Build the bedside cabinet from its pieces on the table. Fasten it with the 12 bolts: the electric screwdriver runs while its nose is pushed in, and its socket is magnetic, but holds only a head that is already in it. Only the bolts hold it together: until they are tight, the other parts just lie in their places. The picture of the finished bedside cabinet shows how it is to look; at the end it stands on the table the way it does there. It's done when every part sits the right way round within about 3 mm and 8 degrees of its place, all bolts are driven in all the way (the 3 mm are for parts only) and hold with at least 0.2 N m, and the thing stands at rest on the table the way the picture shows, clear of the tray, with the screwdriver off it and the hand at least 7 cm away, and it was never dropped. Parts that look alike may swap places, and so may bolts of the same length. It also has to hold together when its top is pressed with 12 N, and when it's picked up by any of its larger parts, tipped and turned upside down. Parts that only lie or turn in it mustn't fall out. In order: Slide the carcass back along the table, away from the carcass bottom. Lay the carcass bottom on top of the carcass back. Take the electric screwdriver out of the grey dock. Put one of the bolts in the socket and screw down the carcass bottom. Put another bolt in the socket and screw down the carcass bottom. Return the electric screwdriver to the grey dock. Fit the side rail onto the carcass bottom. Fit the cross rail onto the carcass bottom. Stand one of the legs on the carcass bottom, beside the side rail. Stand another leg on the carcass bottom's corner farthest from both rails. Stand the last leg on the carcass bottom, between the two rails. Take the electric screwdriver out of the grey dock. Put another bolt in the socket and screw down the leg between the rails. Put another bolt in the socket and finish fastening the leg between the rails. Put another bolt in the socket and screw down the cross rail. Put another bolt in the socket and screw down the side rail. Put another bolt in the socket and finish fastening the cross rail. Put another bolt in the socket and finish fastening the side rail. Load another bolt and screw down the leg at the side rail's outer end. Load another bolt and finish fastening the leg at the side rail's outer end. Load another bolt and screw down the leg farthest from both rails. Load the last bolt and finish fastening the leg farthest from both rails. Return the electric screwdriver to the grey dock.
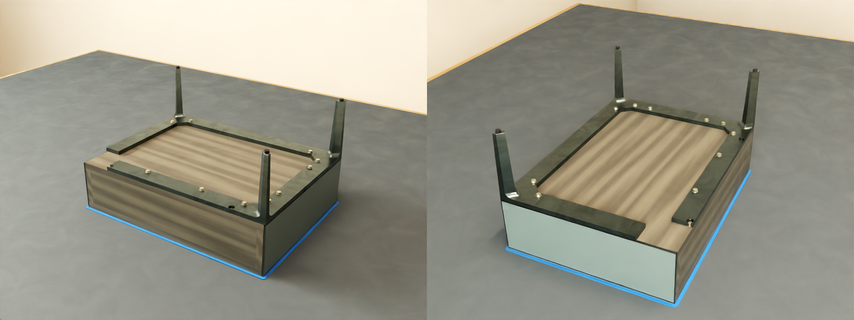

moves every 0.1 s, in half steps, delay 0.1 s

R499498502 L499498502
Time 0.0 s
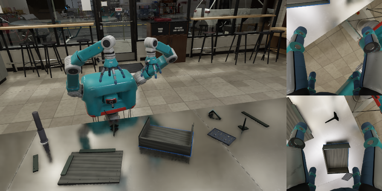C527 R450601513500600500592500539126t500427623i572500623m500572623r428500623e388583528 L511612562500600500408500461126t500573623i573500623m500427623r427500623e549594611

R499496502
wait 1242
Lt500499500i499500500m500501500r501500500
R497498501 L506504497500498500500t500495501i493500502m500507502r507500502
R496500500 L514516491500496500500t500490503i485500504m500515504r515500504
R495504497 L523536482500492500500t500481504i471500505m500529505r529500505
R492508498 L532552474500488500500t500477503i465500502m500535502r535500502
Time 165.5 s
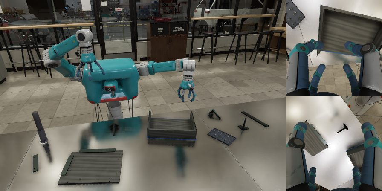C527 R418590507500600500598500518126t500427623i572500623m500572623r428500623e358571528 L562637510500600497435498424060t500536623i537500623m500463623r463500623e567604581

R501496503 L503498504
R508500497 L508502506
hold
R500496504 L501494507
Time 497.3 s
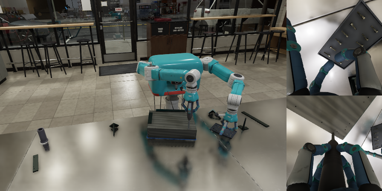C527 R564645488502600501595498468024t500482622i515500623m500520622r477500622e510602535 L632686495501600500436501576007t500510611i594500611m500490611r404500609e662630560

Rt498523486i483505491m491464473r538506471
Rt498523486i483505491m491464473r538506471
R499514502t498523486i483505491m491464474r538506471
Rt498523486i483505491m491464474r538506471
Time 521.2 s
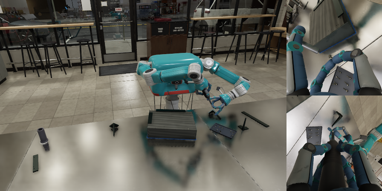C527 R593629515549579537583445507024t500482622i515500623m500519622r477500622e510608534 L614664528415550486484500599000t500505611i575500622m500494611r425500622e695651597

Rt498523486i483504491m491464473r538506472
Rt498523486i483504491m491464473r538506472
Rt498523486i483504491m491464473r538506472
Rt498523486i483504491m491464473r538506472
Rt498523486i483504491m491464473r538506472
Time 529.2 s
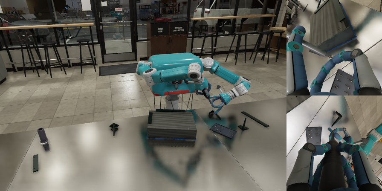C527 R593629515549579537583445508024t500482622i515500623m500519622r477500622e510608533 L613661527414550491486494599000t500505610i575500622m500494611r425500622e693650594

Rt498523486i482504490m491464473r538505472 L497492501
Rt498523486i482504490m491464473r538505472 L497494501
Rt498523486i482504490m491464473r538505472 L497494501
Rt498523486i482504490m491464473r538505472 L497494501
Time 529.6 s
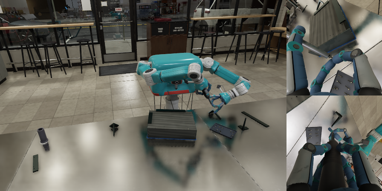C527 R593629515549579537583445508024t500482622i515500623m500519622r477500622e510608533 L612660527414550493487492599000t500505610i575500622m500494611r425500622e693649592

Rt498523486i482504490m491464473r538505472 L497496501500498500500
Rt498523486i482504490m491464473r538505472 L497496501498494499500
Rt498523486i482504490m491464473r538505472 L498496504496488495500
Rt498523486i482504490m491464473r538505472 L499496506494484495500
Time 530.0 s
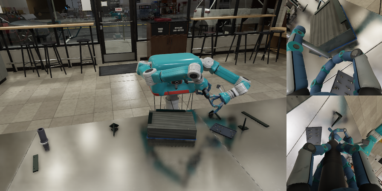C527 R593629515549579537583445508024t500482622i515500623m500519622r477500622e510608534 L612660527414550490484492598000t500505610i575500622m500494611r425500622e694649594

Rt498523486i482504490m491464473r538505472 L499496506492484494500
Rt498523486i482504490m491464473r538505472 L498496504497492496500
Rt498523486i482504490m491464473r538505472 L499494502506502501500
Rt498523486i482504490m491464473r538505472 L500496500507506504500
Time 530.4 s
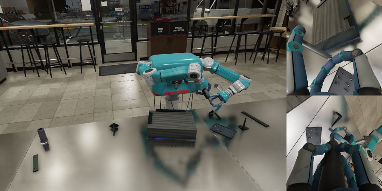C527 R593629515548579537583445508024t500482622i515500623m500519622r477500622e510608534 L612660527417553481475496597000t500505610i575500622m500494611r425500622e696648596

Rt498523486i482504490m491464473r538505472 L500496500505506503500
Rt498523486i482504490m491464473r538505472
Rt498523486i482504490m491464473r538505472 L497496501
Rt498523486i482504490m491464473r538505472
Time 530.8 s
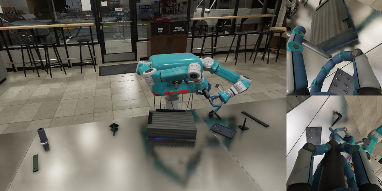C527 R593629515549579537583445508024t500482622i515500623m500519622r477500622e510608534 L612660527416552486479492597000t500505611i575500622m500494611r425500622e694648594

Rt498523486i482504490m491464473r538505472
Rt498523486i482504490m491464473r538505472
Rt498523486i482504490m491464473r538505472
Rt498523486i482504490m491464473r538505472
Rt498523486i482504490m491464473r538505472
Rt498523486i482504490m491464473r538505472
Rt498523486i482504490m491464473r538505472
Rt498523486i482504490m491464473r538505472
Rt498523486i482503490m491464473r538505472
Rt498523486i482503490m491464473r538505472
Rt498523486i482503490m491464473r538505472
Rt498523486i482503490m491464473r538505472
Rt498523486i482503490m491464473r538505472
Rt498523486i482503490m491464473r538505472
Rt498523486i482503490m491464473r538505472
Rt498523486i482503490m491464473r538505472
Rt498523486i482503490m491464473r538505472
Rt498523486i482503490m491464473r538505472
Rt498523486i482503490m491464473r538505472
Rt498523486i482503490m491464473r538505472
Rt498523486i482503490m491464473r538505472
Rt498523486i482503490m491464473r538505472
Rt498523486i482503490m491464473r538505472
Rt498523486i482503490m491464473r538505472
Rt498523486i482503490m491464473r538505472
Rt498523486i482503490m491464473r538505472
Rt498523486i482503490m491464473r538505472
Rt498523486i482503490m491464473r538505472
Rt498523486i482503490m491464473r538505472
Rt498523486i482503490m491464473r538505472
Rt498523486i482503490m491464473r538505472
Rt498523486i482503490m491464473r538505472
Rt498523486i482503490m491464473r538505472
Rt498523486i482503490m491464473r538505472
Rt498523486i482503490m491464473r538505472
R501496503502504501500t498523486i482503490m491464473r538505472
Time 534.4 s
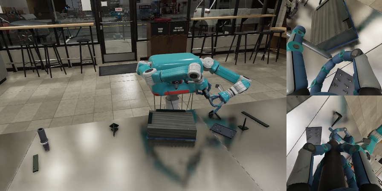C527 R593629515549579537583445508024t500482622i515500623m500519622r477500622e510608534 L612660527416552486479492597000t500505611i575500622m500494611r425500622e694648594

R501496503507512504500t498523486i482503490m491464473r538505472 L502496501
R501496503511522508500t498523486i482503490m491464473r538505472 L503494499497502501500
R501496503515526510500t498523486i482503490m491464473r538505472
R501496503515526510500t498523486i482503490m491464473r538505472 L500496500t500496497
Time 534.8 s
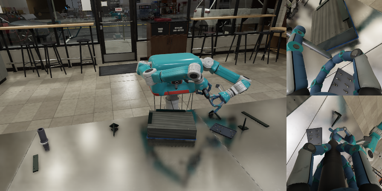C527 R593629515549579537586449494024t500482622i515500623m500519622r477500622e509607533 L612660527416552486479493598000t500505611i575500622m500494611r425500622e694648594

R501496503515526510500t498523486i482503490m491464473r538505472
R500494504514524512500t498523486i482503490m491464473r538505472 L501496503
R498494504514524512500t498523486i482503490m491464473r538505472
R499496502517526511500t498523486i482503490m491464473r538505472
